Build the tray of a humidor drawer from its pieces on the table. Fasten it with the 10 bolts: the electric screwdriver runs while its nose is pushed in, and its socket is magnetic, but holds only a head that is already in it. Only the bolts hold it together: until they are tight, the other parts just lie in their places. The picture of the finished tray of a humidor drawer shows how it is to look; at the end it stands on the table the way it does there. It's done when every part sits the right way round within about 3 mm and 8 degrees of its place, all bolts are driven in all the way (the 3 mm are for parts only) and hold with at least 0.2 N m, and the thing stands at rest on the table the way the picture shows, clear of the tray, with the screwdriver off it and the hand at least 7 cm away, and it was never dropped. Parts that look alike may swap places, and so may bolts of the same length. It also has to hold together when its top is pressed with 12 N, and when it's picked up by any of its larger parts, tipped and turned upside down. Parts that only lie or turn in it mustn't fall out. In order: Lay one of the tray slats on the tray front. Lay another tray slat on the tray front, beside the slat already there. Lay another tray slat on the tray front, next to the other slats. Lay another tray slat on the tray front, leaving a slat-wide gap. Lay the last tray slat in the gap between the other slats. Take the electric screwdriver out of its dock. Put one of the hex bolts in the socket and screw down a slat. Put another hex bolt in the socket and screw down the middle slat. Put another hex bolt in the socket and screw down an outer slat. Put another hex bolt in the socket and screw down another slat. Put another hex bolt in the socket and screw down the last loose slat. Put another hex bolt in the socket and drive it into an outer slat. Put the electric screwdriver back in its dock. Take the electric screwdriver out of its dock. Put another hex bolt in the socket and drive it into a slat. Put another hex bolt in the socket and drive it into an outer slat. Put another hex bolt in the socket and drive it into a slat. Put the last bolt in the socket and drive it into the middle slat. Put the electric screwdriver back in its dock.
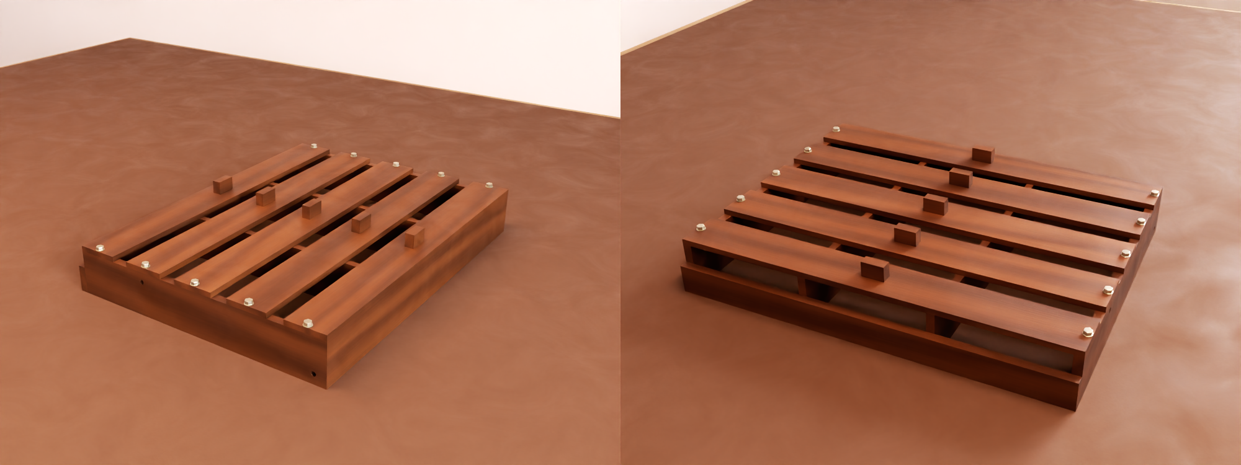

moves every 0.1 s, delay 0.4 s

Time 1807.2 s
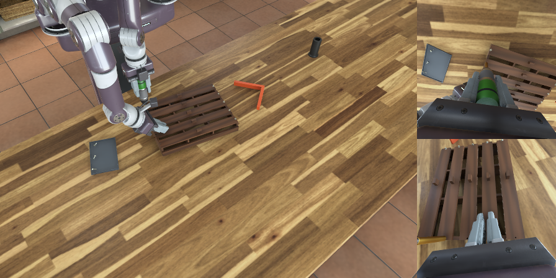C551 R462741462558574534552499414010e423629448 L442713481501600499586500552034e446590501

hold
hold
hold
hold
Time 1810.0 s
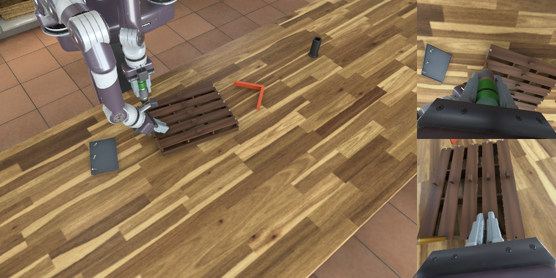C551 R462741462558574534551499414010e423629448 L443713481501600500586500552034e446590501

hold
hold
hold
hold
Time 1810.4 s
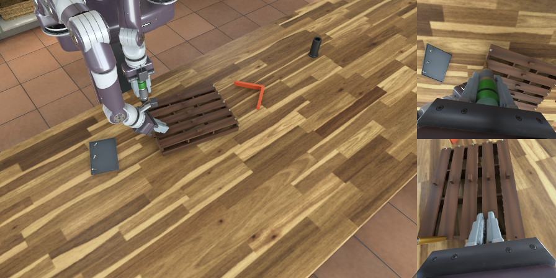C551 R462741462558574534551499414010e423629448 L443713481501600499585500552034e446590501

hold
hold
hold
hold
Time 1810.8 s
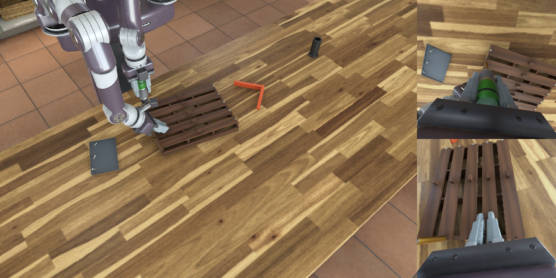C551 R462741462558574534551499414010e423629448 L443713481501600500586500552034e446590501

hold
hold
hold
hold
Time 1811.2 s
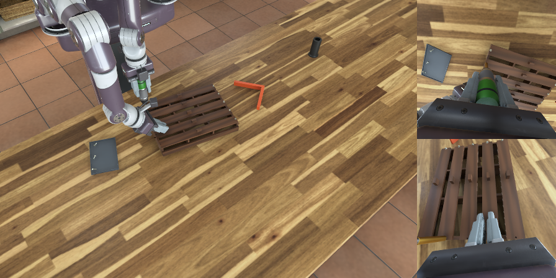C551 R462741462558574534551499414010e423629448 L443713481500600500586500552034e446590501

hold
hold
hold
hold
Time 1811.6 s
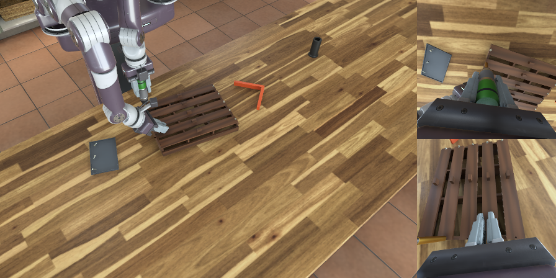C551 R462741462558574534551499414010e423629448 L443713481501600500586500552034e446590501

hold
hold
hold
hold
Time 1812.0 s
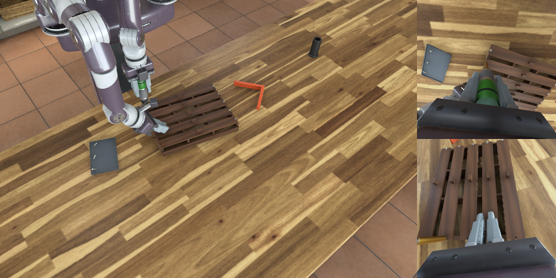C551 R462741462558574534551499414010e423629448 L443713481501600500586500552034e446590501

hold
hold
hold
hold
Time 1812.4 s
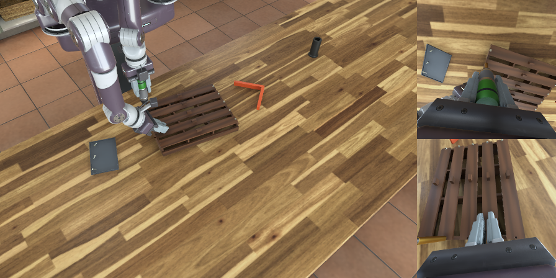C551 R462741462558574534552499414010e423629448 L442713481500600500586500552034e446590501

hold
hold
hold
hold
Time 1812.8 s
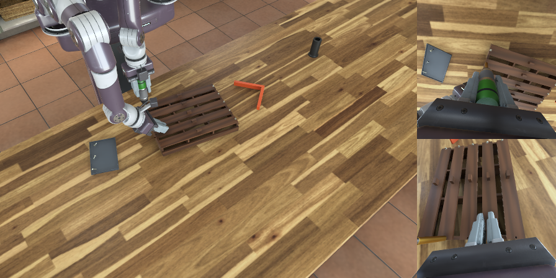C551 R462741462558574534552499414010e423629448 L443713481501600499586500552034e446590501

hold
hold
hold
hold
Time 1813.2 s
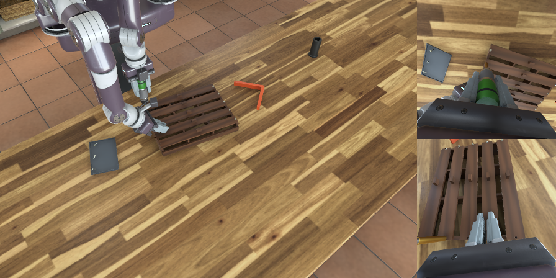C551 R462741462558574534552499414010e423629448 L443713480501600499586500552034e446590501

hold
hold
hold
hold
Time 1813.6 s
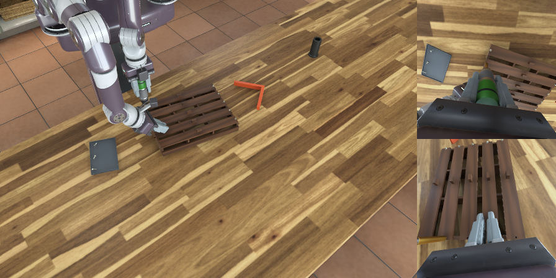C551 R462741462558574534552499414010e423629448 L443713481500600500586500552034e446590501

hold
hold
hold
hold
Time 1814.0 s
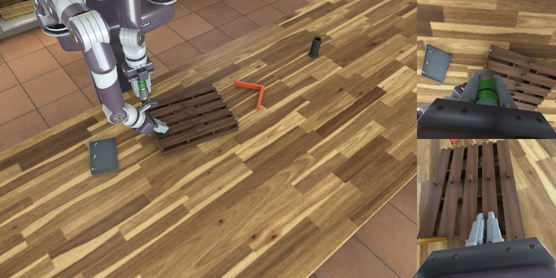C551 R462741462558574534552499414010e423629448 L442713481500600500586500552034e446590501

hold
L500504501
L499503501
hold
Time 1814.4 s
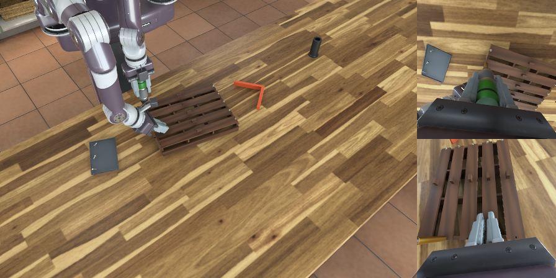C551 R462741462558574534552499414010e423629448 L443713481500600500586500552034e446590501

hold
hold
hold
hold
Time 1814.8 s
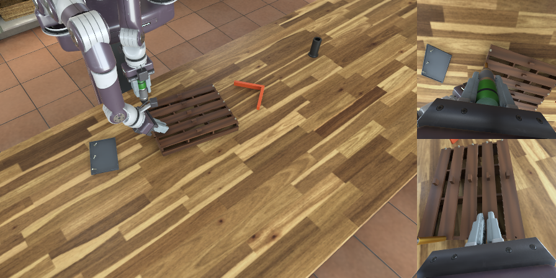C551 R462741462558574534551499414010e423629448 L442713481500600499585500552033e446590501

hold
hold
hold
L499502501
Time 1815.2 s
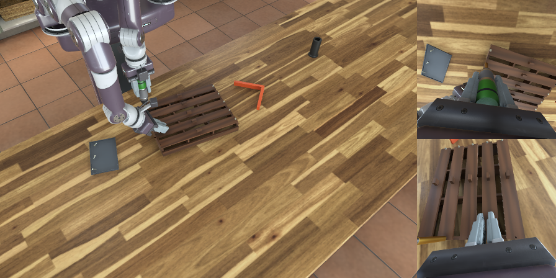C551 R462741462558574534551499414010e423629448 L443713480501600499586500552034e446590501

hold
hold
hold
hold
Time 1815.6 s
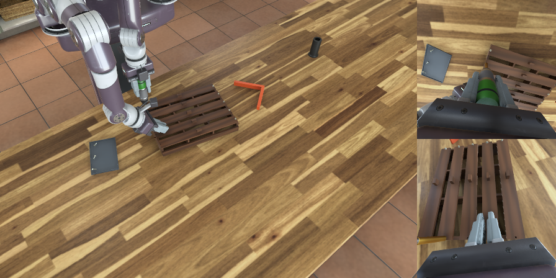C551 R462741462558574534551499414010e423629448 L442713481500600500586500552033e446590501

hold
hold
hold
hold
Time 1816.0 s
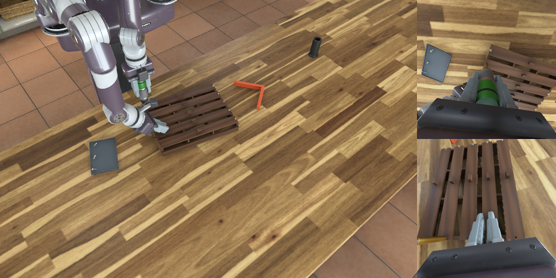C551 R462741462558574534551499414010e423629448 L442713481500600499586500552034e446589501

hold
hold
hold
hold
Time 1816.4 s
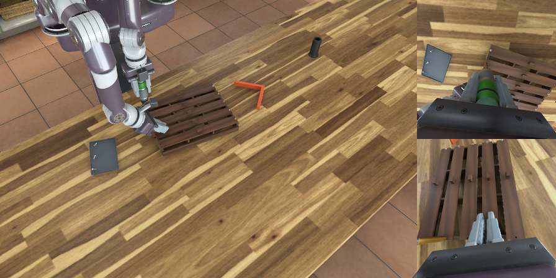C551 R462741462558574534551499414010e423629448 L442713481500600500586500552034e446590501

hold
hold
hold
hold
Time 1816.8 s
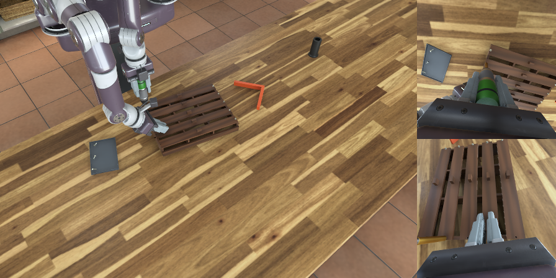C551 R462741462558574534551499414010e423629448 L442713481501600500586500552034e446590501

hold
hold
hold
hold
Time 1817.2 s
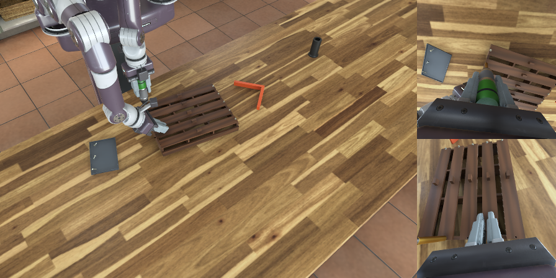C551 R462741462558574534551499414010e423629448 L443713481501600499586500552034e446589501

hold
hold
hold
hold
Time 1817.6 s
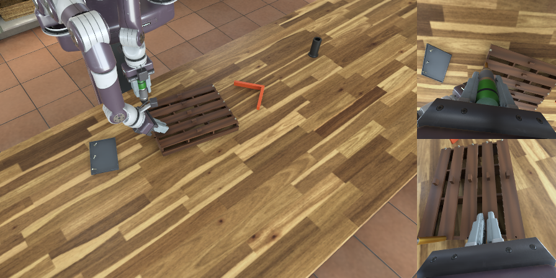C551 R462741462558574534551499414010e423629448 L443713480501600499586500552034e446590501

hold
hold
hold
hold
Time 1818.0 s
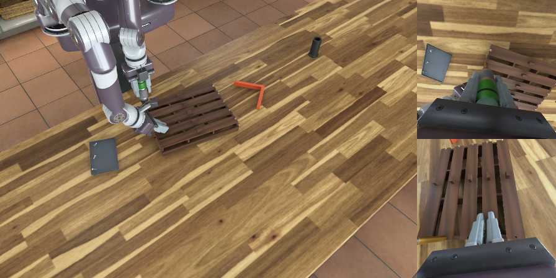C551 R462741462558574534551499414010e423629448 L443713481501600500586500552034e446589501

hold
hold
hold
hold
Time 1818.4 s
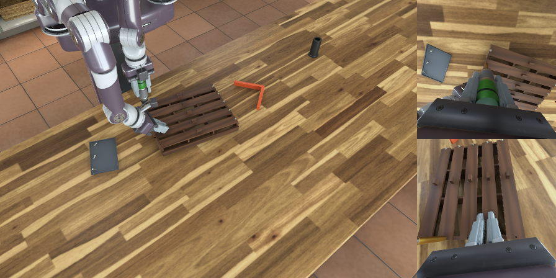C551 R462741462558574534551499414010e423629448 L442713481500600500586500552034e446590501

hold
hold
hold
hold
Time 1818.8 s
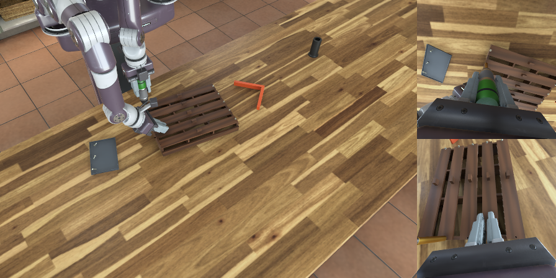C551 R462741462558574534551499414010e423629448 L442713481500600500586500552034e446590501

hold
hold
hold
hold
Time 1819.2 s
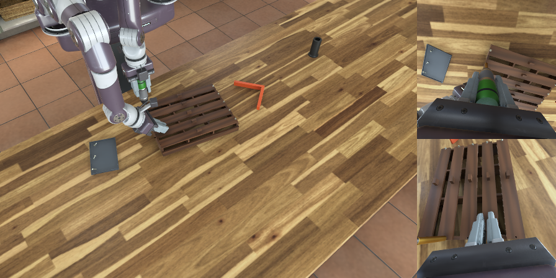C551 R462741462558574534551499414010e423629448 L442713481500600500586500552034e446590501

hold
hold
hold
hold
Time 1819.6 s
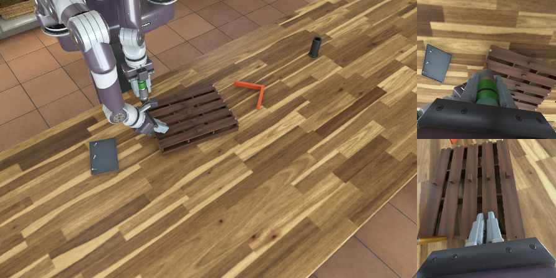C551 R462741462558574534551499414010e423629448 L442713481500600500586500552034e446589501

hold
hold
hold
hold
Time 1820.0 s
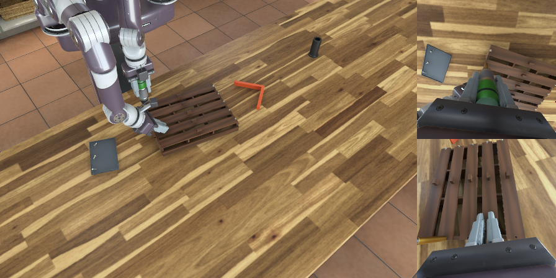C551 R462741462558574534551499414010e423629448 L442713481500600500586500552034e446590501

hold
hold
hold
hold
